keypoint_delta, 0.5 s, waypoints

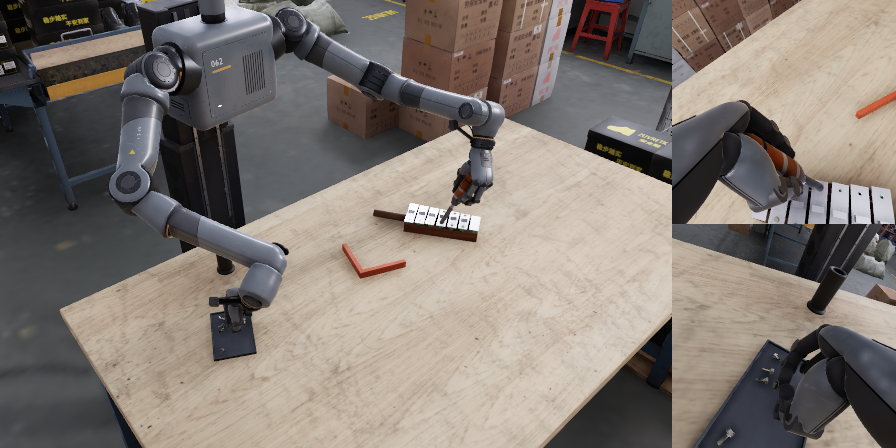R -247 971 922, -22 97 -12, -27 6 96, 0, tips 18 40 107, 25 54 108, 6 45 64, -14 43 56. L 332 844 1279, -38 92 13, -27 -25 93, 22, tips 17 -24 124, 25 -62 124, 6 -62 124, -14 -42 56. Base. Camera 991, 0 59 81, 100 1 0

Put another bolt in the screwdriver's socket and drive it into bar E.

R549416513455485497467489507t501502500i500497498m500500500r500500500 L515500495490496492481491520t503466488i499515495m500516493r500500500 B500500500
